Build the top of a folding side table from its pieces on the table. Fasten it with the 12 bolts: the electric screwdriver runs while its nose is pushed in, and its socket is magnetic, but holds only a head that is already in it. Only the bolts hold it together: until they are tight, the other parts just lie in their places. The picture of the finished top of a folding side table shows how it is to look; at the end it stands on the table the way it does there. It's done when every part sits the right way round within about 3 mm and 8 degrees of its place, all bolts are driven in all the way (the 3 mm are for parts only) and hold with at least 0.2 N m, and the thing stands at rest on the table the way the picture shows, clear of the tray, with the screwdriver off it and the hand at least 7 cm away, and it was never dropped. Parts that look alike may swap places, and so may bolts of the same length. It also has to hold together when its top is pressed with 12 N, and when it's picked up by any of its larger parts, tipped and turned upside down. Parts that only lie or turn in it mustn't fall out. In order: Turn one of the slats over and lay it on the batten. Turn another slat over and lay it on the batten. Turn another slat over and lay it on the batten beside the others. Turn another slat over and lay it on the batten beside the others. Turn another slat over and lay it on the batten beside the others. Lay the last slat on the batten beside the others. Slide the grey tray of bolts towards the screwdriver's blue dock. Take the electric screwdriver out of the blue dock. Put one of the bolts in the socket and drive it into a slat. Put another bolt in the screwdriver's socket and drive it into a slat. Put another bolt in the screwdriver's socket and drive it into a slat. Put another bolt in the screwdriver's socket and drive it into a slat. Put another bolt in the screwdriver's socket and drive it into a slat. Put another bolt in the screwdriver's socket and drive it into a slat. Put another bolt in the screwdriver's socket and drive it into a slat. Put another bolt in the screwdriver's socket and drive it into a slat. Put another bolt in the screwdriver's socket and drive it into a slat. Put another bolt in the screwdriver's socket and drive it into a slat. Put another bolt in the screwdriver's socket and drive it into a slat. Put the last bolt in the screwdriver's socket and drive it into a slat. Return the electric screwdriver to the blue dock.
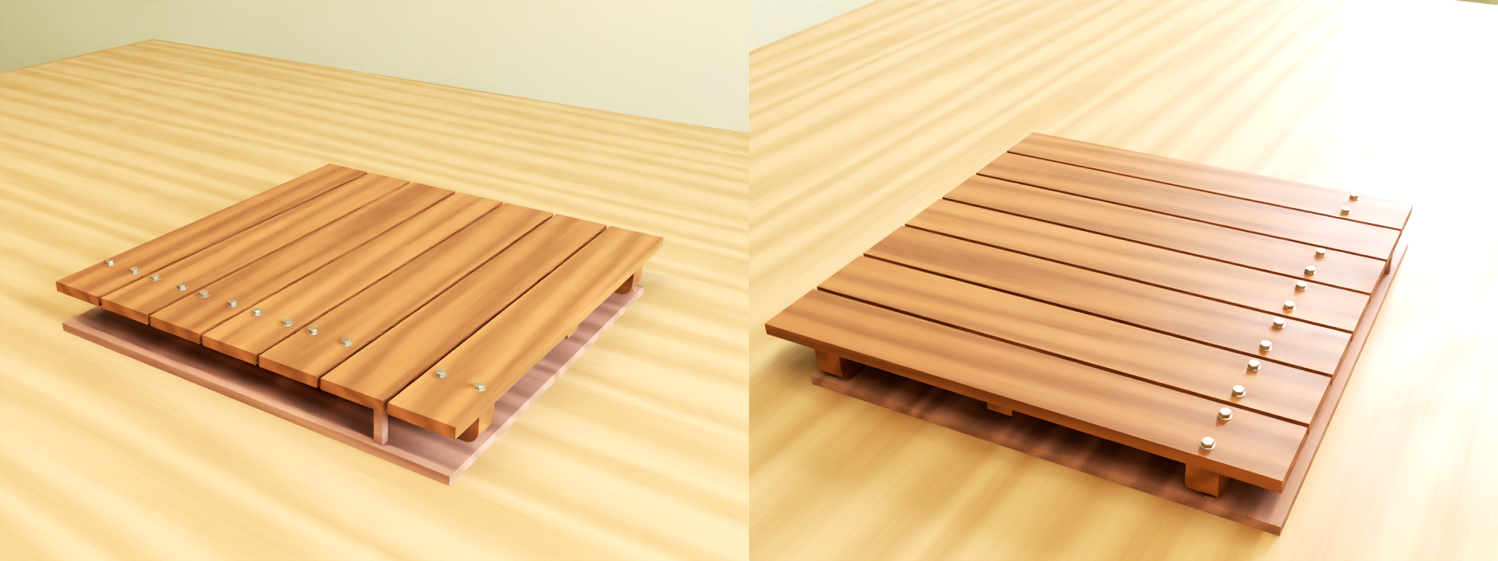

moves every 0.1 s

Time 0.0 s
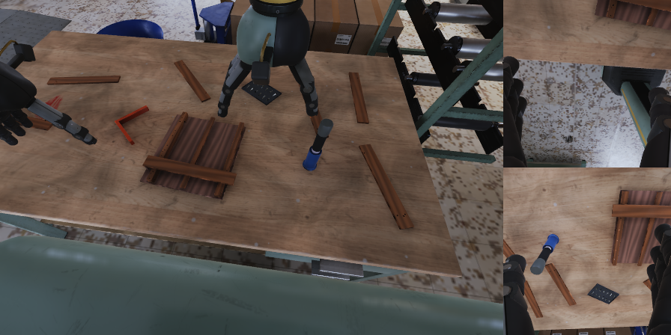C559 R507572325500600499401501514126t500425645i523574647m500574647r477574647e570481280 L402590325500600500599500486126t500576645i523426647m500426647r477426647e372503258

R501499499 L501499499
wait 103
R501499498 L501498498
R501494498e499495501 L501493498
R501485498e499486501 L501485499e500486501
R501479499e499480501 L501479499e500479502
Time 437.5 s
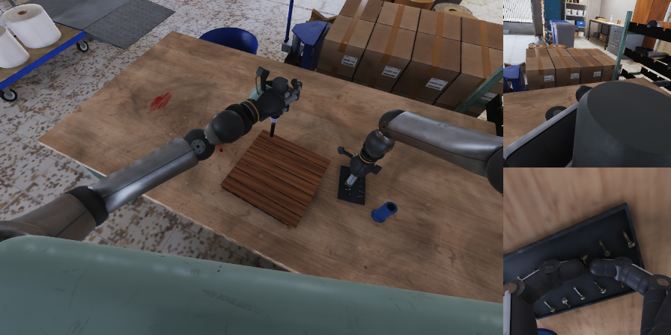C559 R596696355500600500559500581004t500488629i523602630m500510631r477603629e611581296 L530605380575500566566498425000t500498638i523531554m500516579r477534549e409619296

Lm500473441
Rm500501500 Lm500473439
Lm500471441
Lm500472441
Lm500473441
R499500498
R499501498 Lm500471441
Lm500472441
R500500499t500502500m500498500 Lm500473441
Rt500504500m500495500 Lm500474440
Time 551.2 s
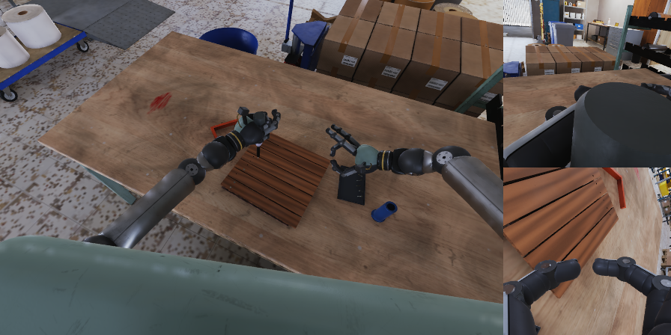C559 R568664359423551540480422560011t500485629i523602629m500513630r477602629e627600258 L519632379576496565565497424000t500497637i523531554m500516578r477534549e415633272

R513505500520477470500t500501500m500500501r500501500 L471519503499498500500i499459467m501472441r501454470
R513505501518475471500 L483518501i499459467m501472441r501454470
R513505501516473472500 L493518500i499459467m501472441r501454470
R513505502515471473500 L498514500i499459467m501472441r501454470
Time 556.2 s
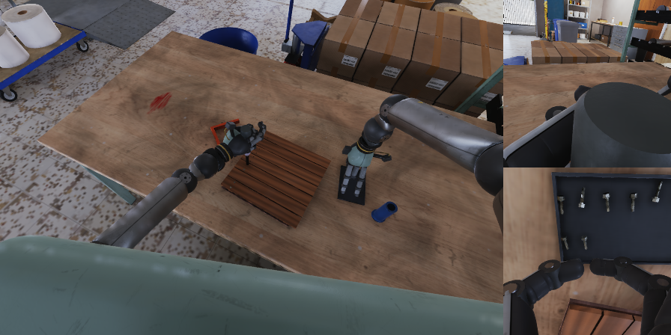C559 R593689361499600500481500402005t500488629i523602629m500510631r477599633e608583297 L509647381574496567567497426000t500497637i523531554m500516578r477534549e414634269

Rr500504496 L500509499i499459467m501472441r501454470
L500509499i499459467m501472441r501454470
Rr500504497 L501506500i499459467m501472441r501454470
Rr500502498 Li499459467m501472441r501454470
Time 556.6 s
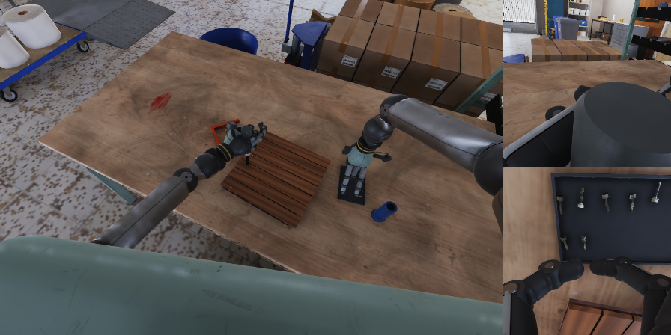C559 R593689361499600500481500402005t500488629i523602629m500510631r477600631e608583298 L509648382574497567567497426000t500497637i523531554m500516578r477534549e414634270

Rr500504496 Li499459467m501472441r501454470
Rr500502498 Li499459467m501472441r501454470
Li499459467m501472441r501454470
Li499459467m501472441r501454470
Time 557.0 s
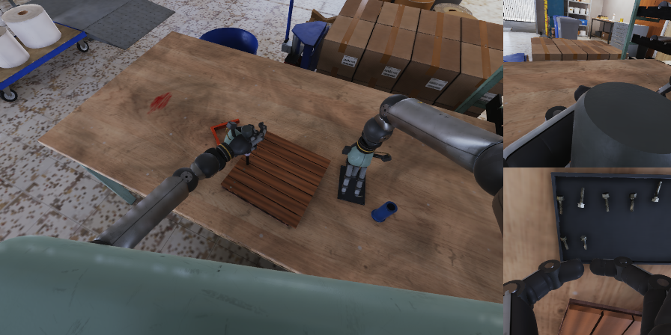C559 R593689361499600500481500402005t500488629i523602629m500510631r477603629e608583298 L510648382574498567567496426000t500497637i523531554m500516578r477534549e414634270

Li499459467m501472441r501454470
Li499459467m501472441r501454470
Li499459467m501472441r501454470
Li499459467m501472441r501454470e516508492
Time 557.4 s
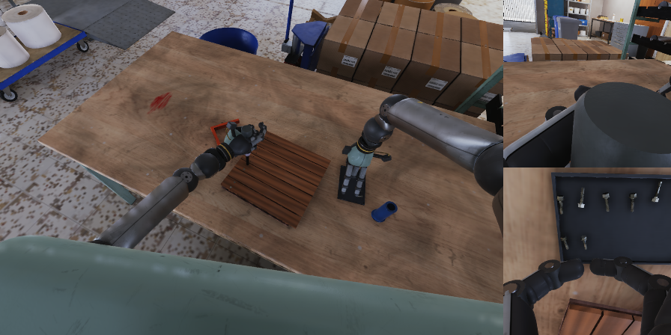C559 R593689361499600500481500402005t500488629i523602629m500510631r477603629e608583298 L510648382574498567567497426000t500497637i523531554m500516578r477534549e414634270

Re498497503 Li499459467m501472441r501454470
Li499459467m501472441r501454470
Li499459467m501472441r501454470
L499505499i499459467m501472441r501454470
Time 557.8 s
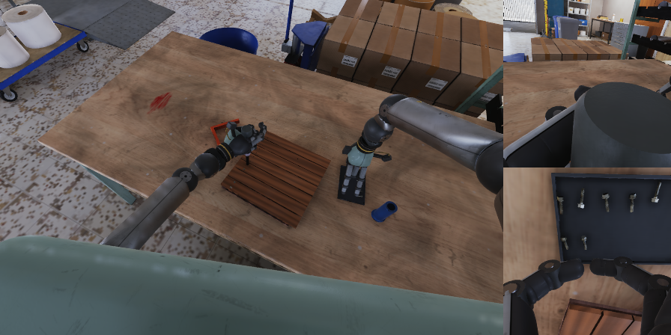C559 R593689361499600500481500402005t500488629i523602629m500510631r477603629e608582298 L509648382574498567567497426000t500497637i523531554m500516578r477534549e418635268

Li499459467m501472441r501454470
Li499459467m501472441r501454470
L499504498i499459467m501472441r501454470
Li499459467m501472441r501454470
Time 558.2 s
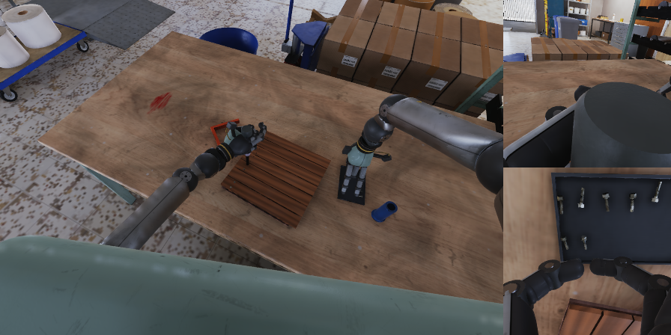C559 R593689361499600500481500402005t500488629i523602629m500510631r477603629e608582298 L509648382574498567567496426000t500497637i523531554m500516578r477534549e418635268

Li499459467m501472441r501454470
Li499459467m501472441r501454470
L499505498i499459467m501472441r501454470
Li499459467m501472441r501454470
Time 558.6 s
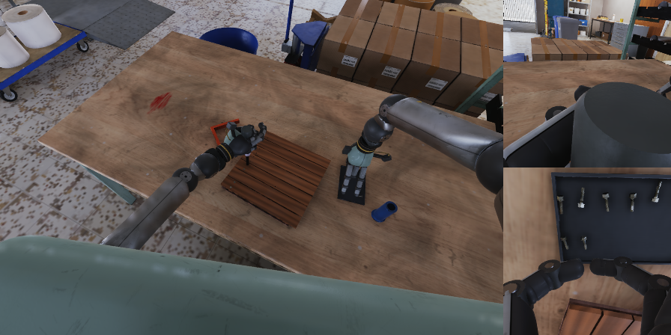C559 R593689361499600500481500402005t500488629i523602629m500510631r477603629e608582298 L509649382574498567567496426000t500497637i523531554m500516578r477534549e418635268

Li499459467m501472441r501454470
Li499459467m501472441r501454470
Li499459467m501472441r501454470
L499505499i499459467m501472441r501454470
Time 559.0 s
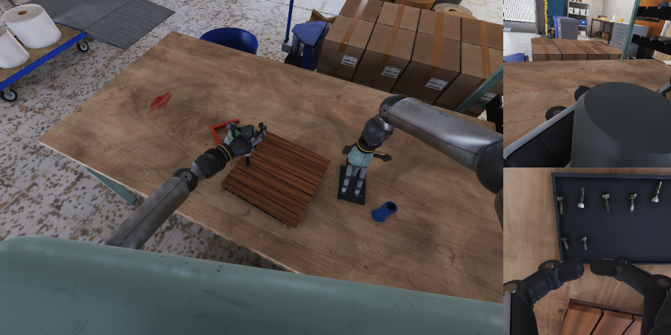C559 R593689361499600500481500402005t500488629i523602629m500510631r477603629e608582298 L509649382574498567567496426000t500497637i523531554m500516578r477534549e418635268

Li499459467m501472441r501454470
Li499459467m501472441r501454470
Li499459467m501472441r501454470
Li499459467m501472441r501454470
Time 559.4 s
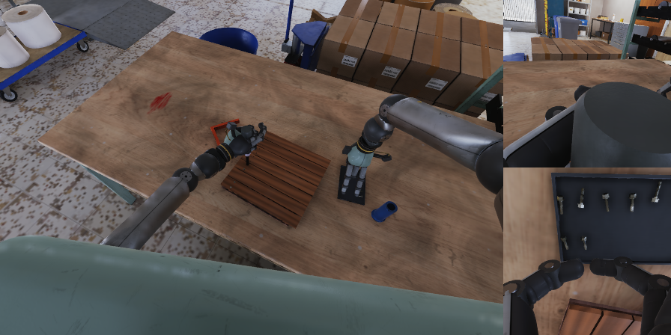C559 R593689361499600500481500402005t500488629i523602629m500510631r477603629e608582298 L509649382574498567567496426000t500497637i523531554m500516578r477534549e418635268

L499504498i499459467m501472441r501454470
Li499459467m501472441r501454470
L499505498i499459467m501472441r501454470
Li499459467m501472441r501454470
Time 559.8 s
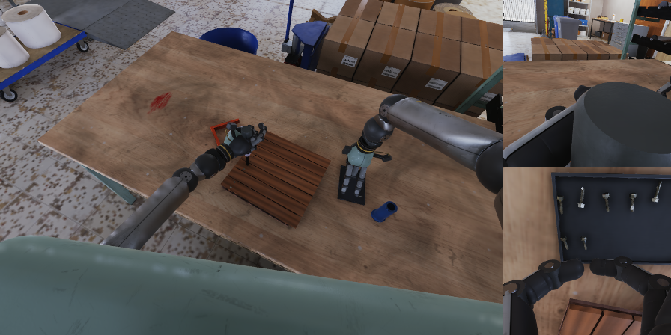C559 R593689361499600500481500402005t500488629i523602629m500510631r477603629e608582298 L509649382574498567567496426000t500497637i523531554m500516578r477534549e418635268

Li499459467m501472441r501454470
Li499459467m501472441r501454470
Li499459467m501472441r501454470
Li499459467m501472441r501454470
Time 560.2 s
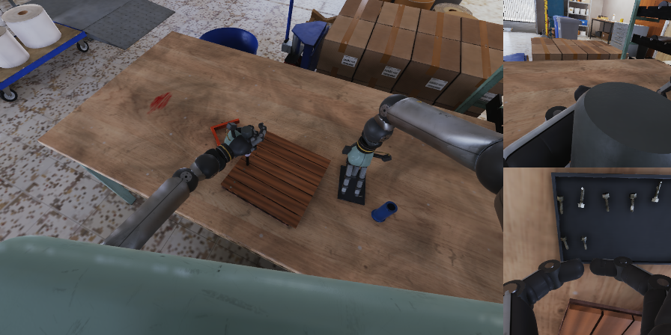C559 R593689361499600500481500402005t500488629i523602629m500510631r477603629e608582298 L509649382574498567567496426000t500497637i523531554m500516578r477534549e418635268

Li499459467m501472441r501454470
L499505498i499459467m501472441r501454470
Li499459467m501472441r501454470
Li499459467m501472441r501454470
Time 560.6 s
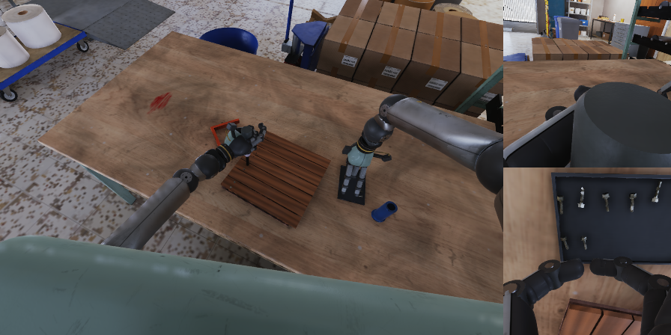C559 R593689361499600500481500402005t500488629i523602629m500510631r477603629e608582298 L509649382574497567567496426000t500497637i523531554m500516578r477534549e418635268

Li499459467m501472441r501454470
R500501499500499499500 Li499459467m501472441r501454470
R500503499500498499500 Li499459467m501472441r501454470
R501504499500497500500 Li499459467m501472441r501454470
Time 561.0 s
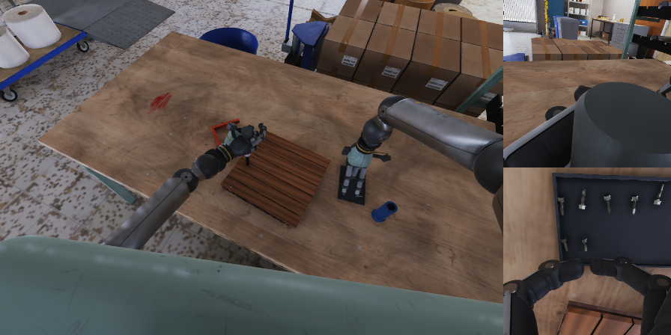C559 R593690361500600500483500401005t500488629i523602629m500510631r477603629e608582298 L509649382574497567567497426000t500497637i523531554m500516578r477534549e418635268

R501504499500497500500 Li499459467m501472441r501454470
R501505498500498500500 Li499459467m501472441r501454470
R501505498500498500500 Li499459467m501472441r501454470
R502504499501498500500 Li499459467m501472441r501454470
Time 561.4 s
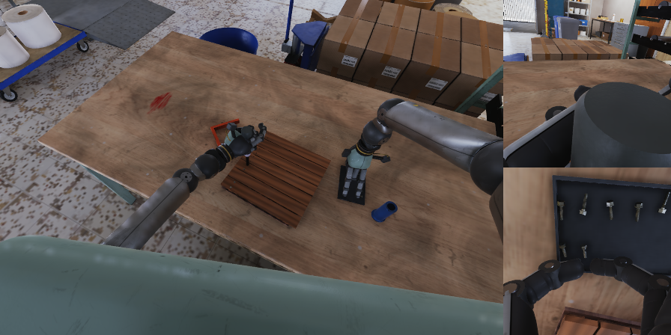C559 R593692361499600500487500401005t500488629i523602629m500510631r477603629e607583298 L509649382574498567567497426000t500497637i523531554m500516578r477534549e418635268

R501504500501498500500 Li499459467m501472441r501454470
R501505499500498500500 Li499459467m501472441r501454470
R500505499 Li499459467m501472441r501454470
R500504500 Li499459467m501472441r501454470
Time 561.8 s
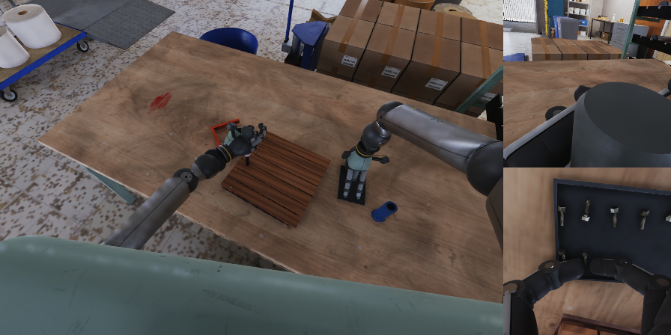C559 R594695361499600500489500401005t500488629i523602629m500510631r477603629e606585299 L509649382574498567567497426000t500497637i523531554m500516578r477534549e418635268

R499503500 Li499459467m501472441r501454470
R499502499 Li499459467m501472441r501454470
R499501499 Li499459467m501472441r501454470
R500501499 Li499459467m501472441r501454470
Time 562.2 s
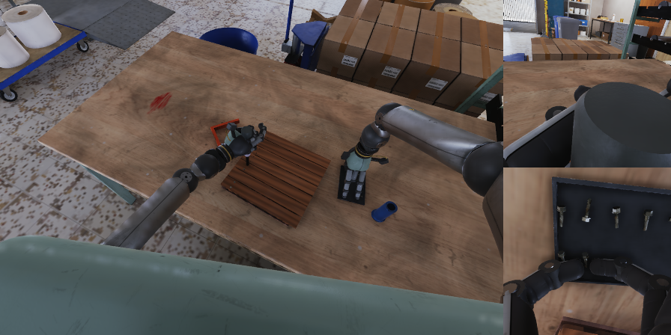C559 R594696361499600500489500401005t500488629i523602629m500510631r477603629e605585299 L509649382574497567567497426000t500497637i523531554m500516578r477534549e418635268

R500501499 Li499459467m501472441r501454470
R500499499 Li499459467m501472441r501454470
Li499459467m501472441r501454470
Li499459467m501472441r501454470
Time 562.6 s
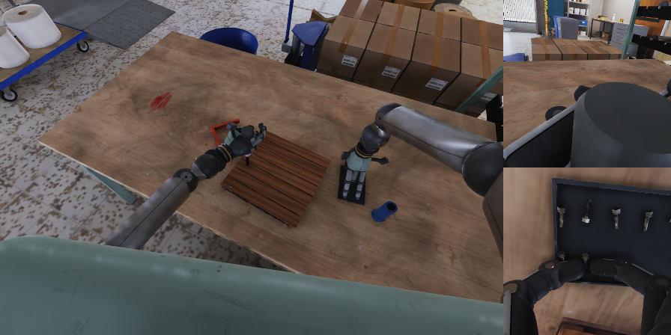C559 R594696361499600500489500401004t500488629i523602629m500510631r477603629e605585299 L509649382574497567567497426000t500497637i523531554m500516578r477534549e418635268

Li499459467m501472441r501454470
Li499459467m501472441r501454470
Li499459467m501472441r501454470
Li499459467m501472441r501454470
Li499459467m501472441r501454470
Rt500499501 Li499459467m501472441r501454470
Li499459467m501472441r501454470
R499500499 Li499459467m501472441r501454470
R499501499 Li499459467m501472441r501454470
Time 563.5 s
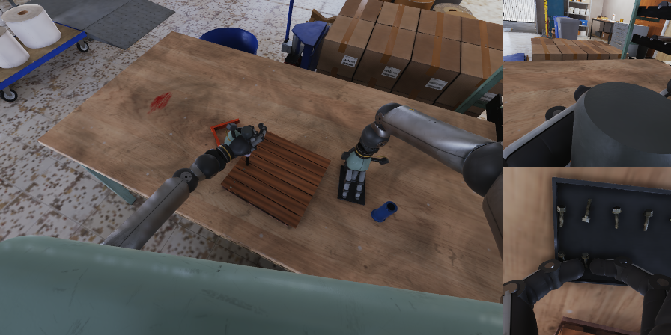C559 R594696361499600500489500401005t500488629i523602629m500510631r477603629e605585299 L509649382574497567567497426000t500497637i523531554m500516578r477534549e418635268

Li499459467m501472441r501454470
R500501499t500499500 L499505499i499459467m501472441r501454470
Rt500502500m500497500 Li499459467m501472441r501454470
R500500499t500505500m500495500 Li499459467m501472441r501454470
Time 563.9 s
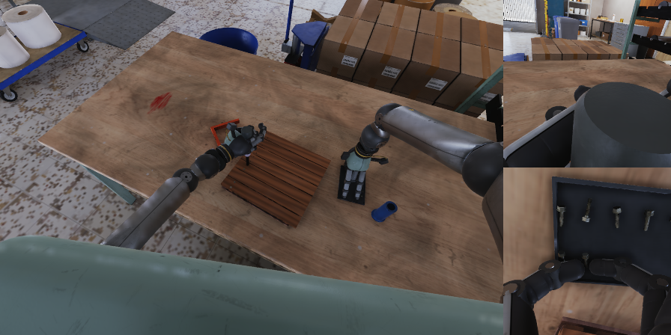C559 R594696362499600501489500401002t500489629i523602629m500509631r477603629e605586299 L509649382574497567567496426000t500497637i523531554m500516578r477534549e418635268

Rm500495500 Li499459467m501472441r501454470
R500500499t500504500m500496500 Li499459467m501472441r501454470
Rt500500499m500498499r500499501 Li499459467m501472441r501454470
Rt500501498i500498502m500496497r500496504 Li499459467m501472441r501454470
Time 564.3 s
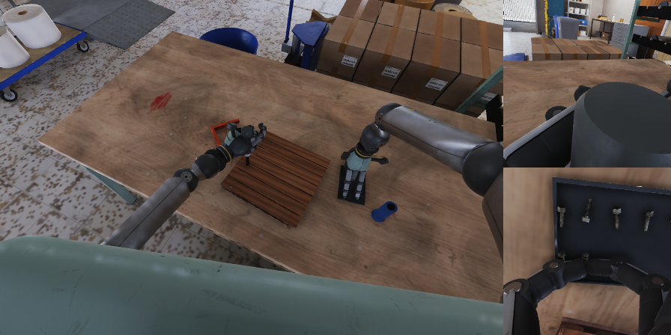C559 R594696361499600500489500401000t500492629i523602629m500506631r477603629e605585299 L509649382574498567567496426000t500497637i523531554m500516578r477534549e418635268

Rt500502498i500495504m500495497r500494505 Li499459467m501472441r501454470
Rt500503498i500493506m500495497r500494505 Li499459467m501472441r501454470
Ri500493506r500494505 Li499459467m501472441r501454470
Rm500495497r500494505 Li499459467m501472441r501454470
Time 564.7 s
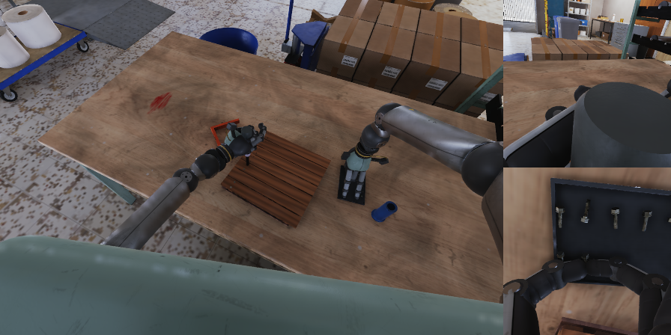C559 R594696361499600500488500401000t500491628i523599633m500506630r477599633e605585299 L509649382574498567567496426000t500497637i523531554m500516578r477534549e418635268

Ri500492506r500494505 Li499459467m501472441r501454470
Ri500491506r500493505 Li499459467m501472441r501454470
Ri500492506r500492506 Li499459467m501472441r501454470
Li499459467m501472441r501454470
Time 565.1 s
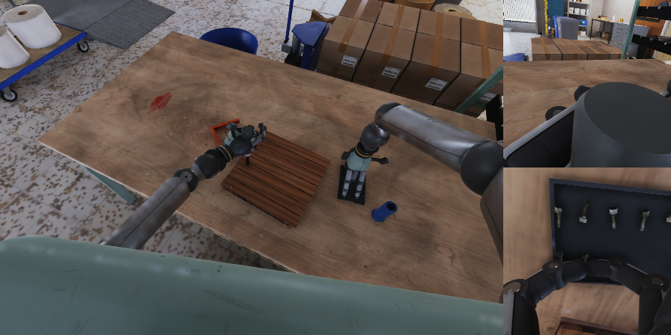C559 R594696361499600499488499401000t500491628i523596635m500506630r477596635e604585300 L509649382574497567567496426000t500497637i523531554m500516578r477534549e418635268

Li499459467m501472441r501454470
Rr500493505 Li499459467m501472441r501454470
Ri500493505 Li499459467m501472441r501454470
Li499459467m501472441r501454470
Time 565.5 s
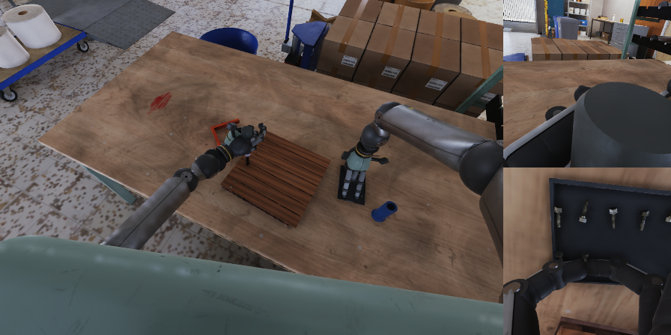C559 R594696361499600498489498401000t500491628i523596635m500505630r477595636e604585300 L509649382574497567567496426000t500497637i523531554m500516578r477534549e418635268

Li499459467m501472441r501454470
Li499459467m501472441r501454470
Li499459467m501472441r501454470
Li499459467m501472441r501454470
Rt500502499m500496498 Li499459467m501472441r501454470
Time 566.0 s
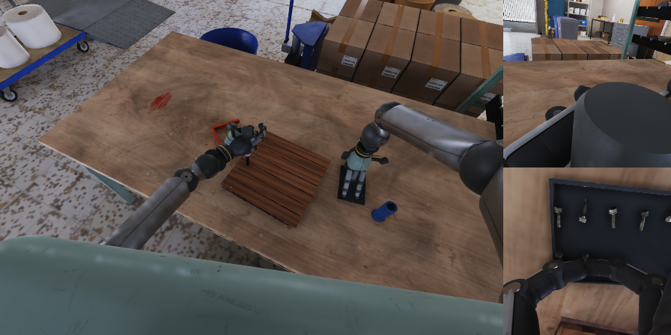C559 R594696361499600498488498401000t500492628i523595636m500505630r477595636e604585300 L509649382574497567567496426000t500497637i523531554m500516578r477534549e418635268

Ri500495503r500496503 Li499459467m501472441r501454470
R500498501i500496503r500497502 L500503498i499459467m501472441r501454470
R500492501 L499502499i499459467m501472441r501454470
R500483501i500495503 L499498499i499459467m501472441r501454470
R499475499502501500500i500499500r500501499 L499494498i499459467m501472441r501454470
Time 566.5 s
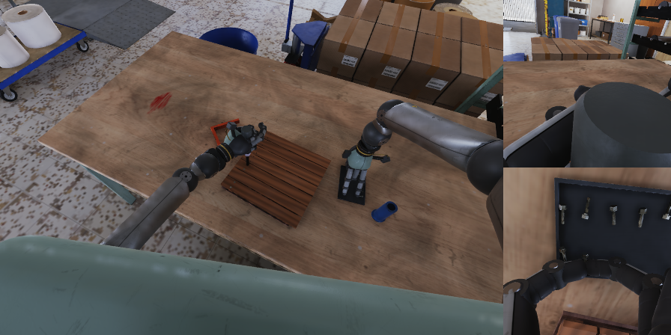C559 R594692361499600500489499401000t500492628i523591638m500505630r477589640e607583298 L509648382574498567567496426000t500497637i523531554m500516578r477534549e418635267

R495472498504512503500 L499489498i499459467m501472441r501454470
R492473497506524507500i500497502 L500482498i499459467m501472441r501454470
R488479496507533512500i500495503 L504477498i499459467m501472441r501454470
R486486496507538515500 L508478497i499459467m501472441r501454470
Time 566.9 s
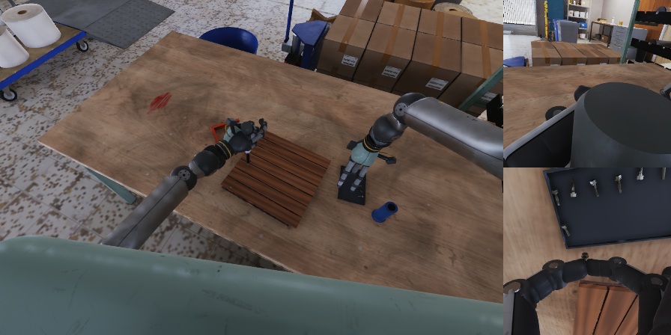C559 R591681360491599509458504409000t500492628i523589640m500505630r477588641e618581289 L510642381574496567567496426000t500497637i523531554m500516578r477534549e417635267

R486490497505539517500 L513479498i499459467m501472441r501454470
R485490497504539519500i500498501 L518481497i499459467m501472441r501454470
R484490497503538521500 L522483496i499459467m501472441r501454470
R485490497501538523500 L523484496i499459467m501472441r501454470
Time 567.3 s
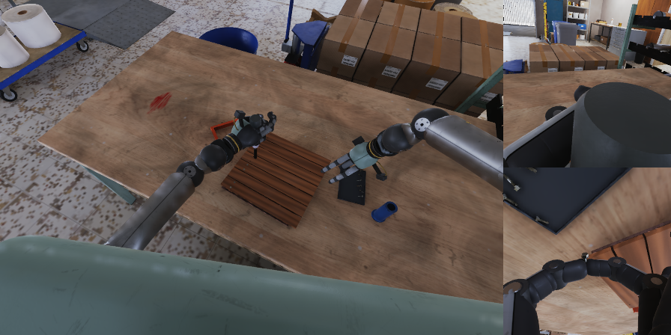C559 R584677360474593526415491448000t500492628i523585641m500505630r477588641e627586275 L518635380574496567567497426000t500497637i523531554m500516578r477534549e421636268

R485491496499536524500 L523484496i499459467m501472441r501454470
R485491496498535525500 L523484497i499459467m501472441r501454470
R485491497496534527500 L523485497i499459467m501472441r501454470
R484491497495533529500 L523485497i499459467m501472441r501454470
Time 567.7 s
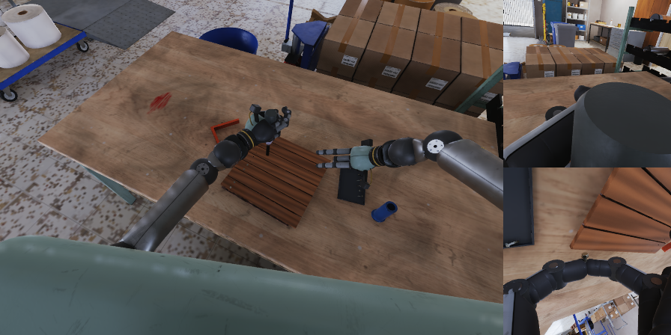C559 R578673360461583539408461492000t500492628i523585641m500505630r477588641e631591263 L527629379574496567567497426000t500497637i523531554m500516578r477534549e428637270

R484491496493531530500 L523484496i499459467m501472441r501454470e515500509
R485490496492529531500 L523483496i499459467m501472441r501454470
R485490497491527532500 L522484497i499459467m501472441r501454470
R484491497490526533500 L523484496i499459467m501472441r501454470
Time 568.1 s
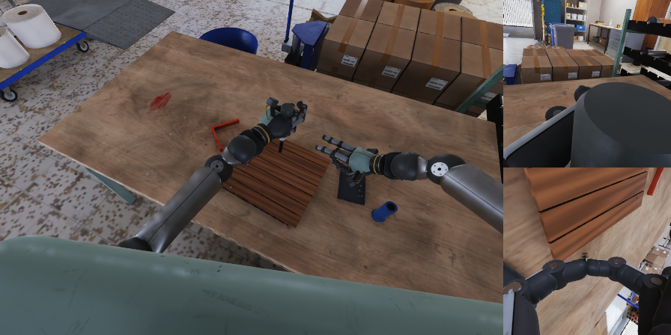C559 R571669359447567552441427535000t500492628i523585642m500505630r477588641e632596252 L537622378574496567567497426000t500497637i523531554m500516578r477534549e435637273

R483491497488525535500 L523484496i499459467m501472441r501454470
R484491496488522536500 L522485496i499459467m501472441r501454470
R484491496487519536500 L520486497i499459467m501472441r501454470
R484491497486517537500 L518487497i499459467m501472441r501454470
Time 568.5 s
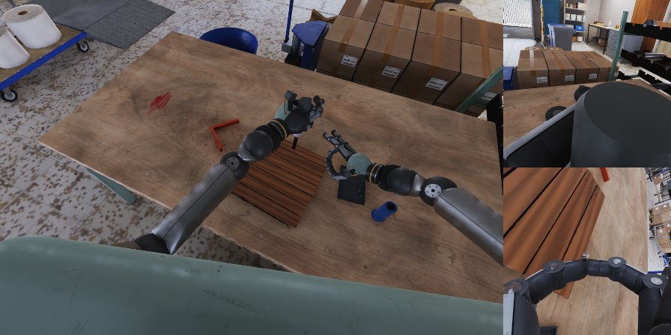C559 R565665358437547562501421561000t500492628i523585642m500505630r477588641e629604244 L548616377574496567567497426000t500497637i523531554m500516578r477534549e443637275

R483491498485515538500e485521487 L517488497i499459467m501472441r501454470
R483491497485514539500 L516488497i499459467m501472441r501454470
R484491497485511538500 L513490498i499459467m501472441r501454470
R484492497485508536500 L511492497i499459467m501472441r501454470
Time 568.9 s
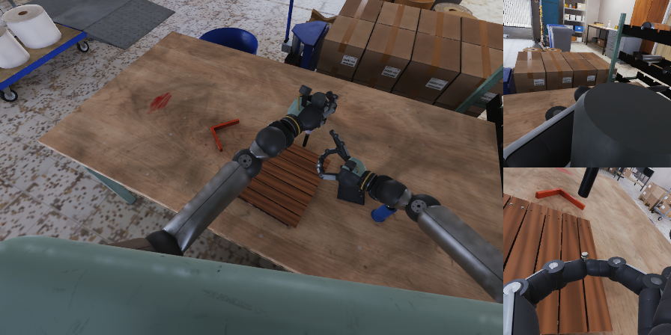C559 R557660357431520569558459570000t500492628i523585642m500505630r477588641e621614238 L556612376574496567567497426000t500497637i523531554m500516578r477534549e449636276

R484492499486505533500 L509494497i499459467m501472441r501454470
R484494502488503528500 L507497498i499459467m501472441r501454470
R484496507493502518500 L503501499i499459467m501472441r501454470
R484498511498501508500 L500503499i499459467m501472441r501454470
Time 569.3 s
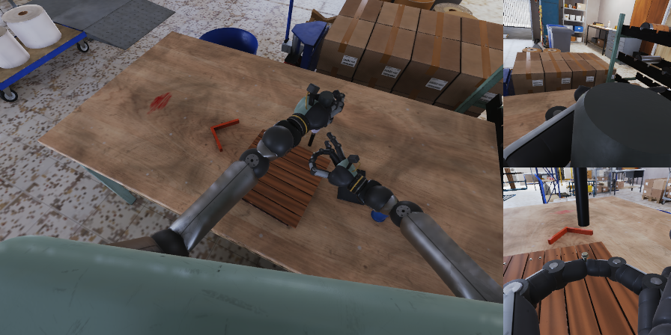C559 R551658359430504571571498571000t500492628i523585642m500505630r477588641e612622237 L559611376574496567567497426000t500497637i523531554m500516578r477534549e452636277

R487499511 L498503499i499459467m501472441r501454470
R492499506 L498502499i499459467m501472441r501454470
R496500502 Li499459467m501472441r501454470
Li499459467m501472441r501454470
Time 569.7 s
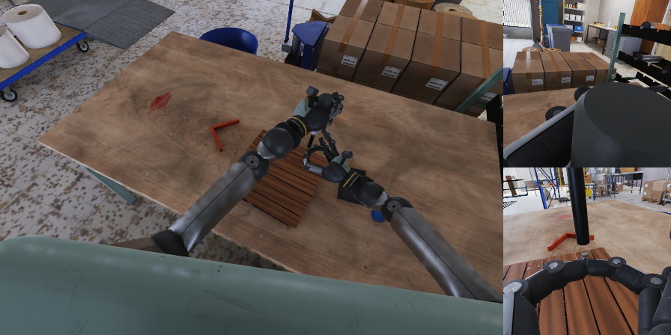C559 R547658362430502571571500570000t500492628i523585642m500505630r477588641e609624240 L559612376574496567567497426000t500497637i523531554m500516578r477534549e452636276

Li499459467m501472441r501454470
Li499459467m501472441r501454470
Li499459467m501472441r501454470
Li499459467m501472441r501454470
Li499459467m501472441r501454470
Li499459467m501472441r501454470
Li499459467m501472441r501454470
Li499459467m501472441r501454470
Li499459467m501472441r501454470
Li499459467m501472441r501454470
Li499459467m501472441r501454470
Li499459467m501472441r501454470
Li499459467m501472441r501454470
Li499459467m501472441r501454470
Li499459467m501472441r501454470
Li499459467m501472441r501454470
L499500499500501501500i499459467m501472441r501454470
L499503499500502501500i499459467m501472441r501454470
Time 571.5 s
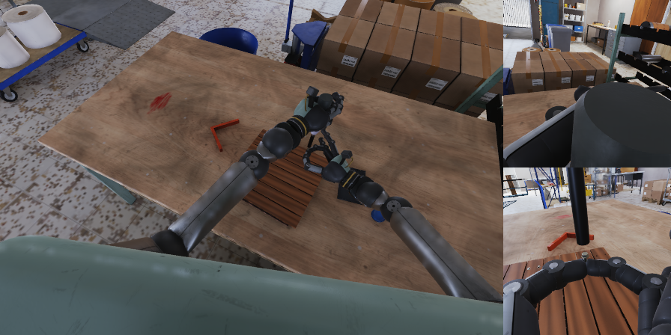C559 R547658363430502571571499570000t500492628i523585642m500505630r477588641e609624240 L559613376575496566566497425000t500497637i523531554m500516578r477534549e452636277

L499505499499502500500i499459467m501472441r501454470
R499498499 L500505498499502500500i499459467m501472441r501454470e496499505
L500504498500502500500i499459467m501472441r501454470
L500503499i499459467m501472441r501454470
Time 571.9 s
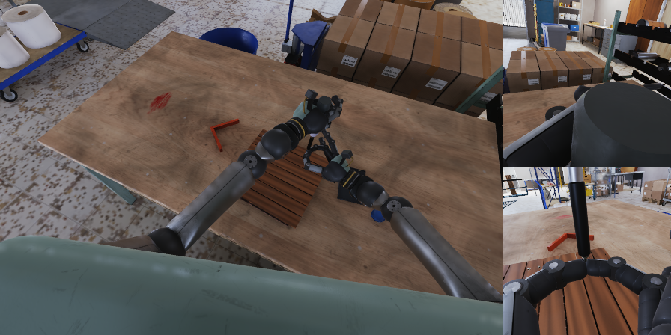C559 R547658362430502571571499570000t500492628i523585642m500505630r477588641e610624240 L560615375577495564564497423000t500497637i523531554m500516578r477534549e450636278

L499503499i499459467m501472441r501454470
Rt500503499 L499501498i499459467m501472441r501454470
L500500498i499459467m501472441r501454470
Li499459467m501472441r501454470
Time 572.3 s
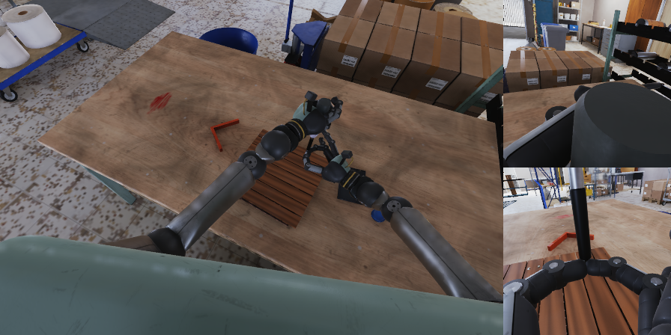C559 R547658362430502571571500570000t500492628i523585642m500505630r477588641e609624240 L560616375577496564564497423000t500497637i523531554m500516578r477534549e450636277

L499499500i499459467m501472441r501454470
L497499501i499459467m501472441r501454470
Rm500495497 L496499501i499459467m501472441r501454470
L497499499i499459467m501472441r501454470
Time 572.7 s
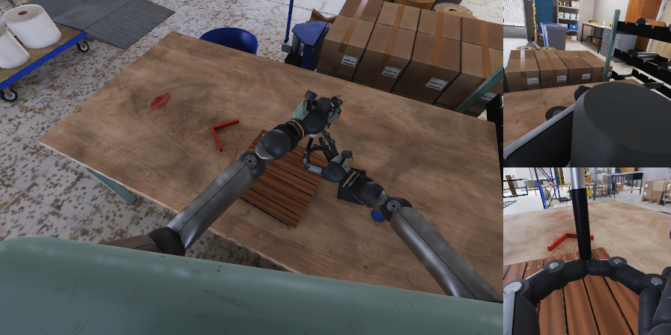C559 R547658362430502571571500570000t500492629i523585642m500506631r477588641e609624240 L560616376577496564564497423000t500497637i523531554m500516578r477534549e450636278

Rm500494497 L498500497i499459467m501472441r501454470
Rt500503498i500497502m500494496r500503498 L500499497i499459467m501472441r501454470
Ri500495502r500502499 L501500498i499459467m501472441r501454470
Ri500495502r500501499 L500501500i499459467m501472441r501454470
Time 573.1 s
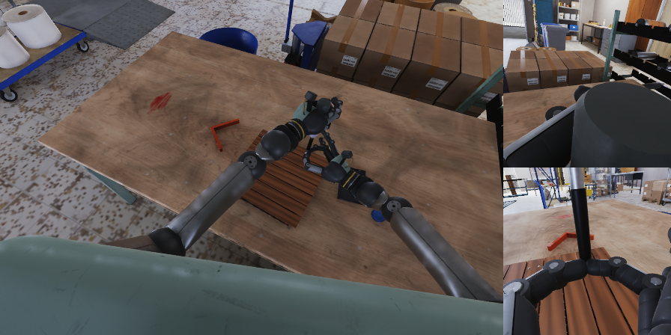C559 R547658362430502571571499570000t500492629i523583643m500505631r477589640e609624240 L560616375577496564564497423000t500497637i523531554m500516578r477534549e450636278

Ri500496502 Li499459467m501472441r501454470
Ri500498501 Li499459467m501472441r501454470
Ri500498501r500497502 L498500499i499459467m501472441r501454470
Rr500495503 Li499459467m501472441r501454470
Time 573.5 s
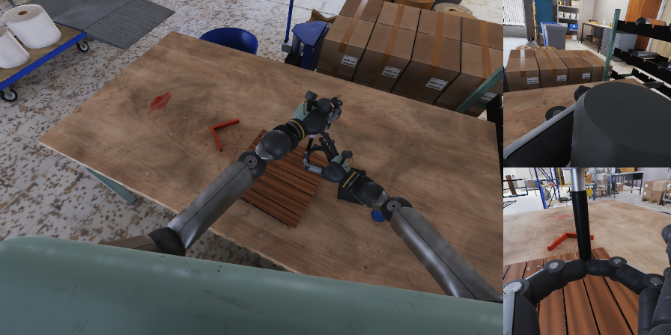C559 R547658362430502571571499570000t500492629i523579644m500506631r477589640e609624240 L560617376577496564564497423000t500497637i523531554m500516578r477534549e450636278

Li499459467m501472441r501454470
R499498499499500500500r500498501 Li499459467m501472441r501454470
Rr500498501 Li499459467m501472441r501454470
Li499459467m501472441r501454470
